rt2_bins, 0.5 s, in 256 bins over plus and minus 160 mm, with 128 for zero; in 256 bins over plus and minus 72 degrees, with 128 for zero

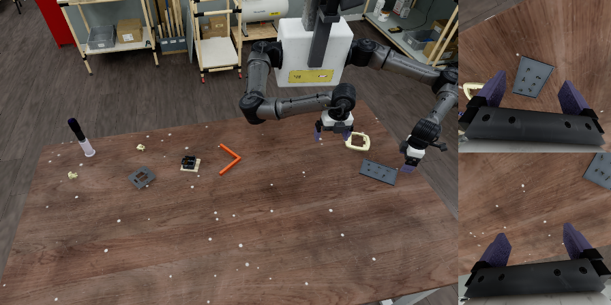R 534 -24 1049, 0 0 -100, 0 100 0, 94. L 515 334 869, 0 0 -100, 94 -34 0, 94. Base. Camera 1284 -392 1824, -66 -1 -75, 2 100 -2

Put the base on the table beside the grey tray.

0 123 99 118 128 128 127 43 128 128 128 128 128 128 0 128 128 128
